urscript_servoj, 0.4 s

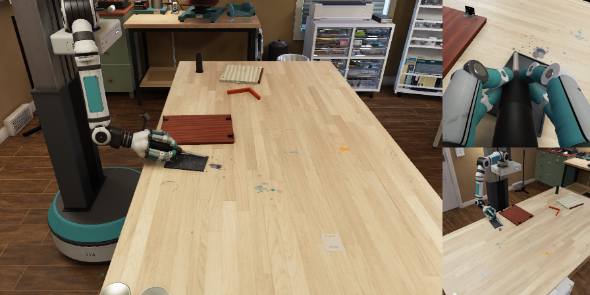R joints 69 80 84 97 70 -32, 478 -431 812, 94 14 -30, -9 -77 -64, 25, tips 0 -20 146, 17 -5 146, 12 16 146, -13 18 146, -21 -7 146. Torso joints 780. Base. Camera 684 -1569 1505, -2 86 -52, 100 2 0
servoj([1.2000, 1.3988, 1.4713, 1.7016, 1.2138, -0.5594])
rq_move(214)
set_thumb([0.000, -0.020, 0.146])
set_index([0.017, -0.005, 0.146])
set_middle([0.012, 0.016, 0.146])
set_ring([-0.013, 0.018, 0.146])
set_little([-0.021, -0.007, 0.146])
set_torso([0.780])
set_base([0.000, 0.000, 0.0000])

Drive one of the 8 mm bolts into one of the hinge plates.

servoj([1.1966, 1.3930, 1.4830, 1.7170, 1.2061, -0.0539])
rq_move(239)
set_thumb([-0.002, 0.006, 0.128])
set_index([-0.018, 0.006, 0.117])
set_middle([-0.008, -0.010, 0.124])
set_ring([0.008, -0.015, 0.117])
set_little([0.014, 0.005, 0.119])
set_base([0.000, 0.000, 0.0002])
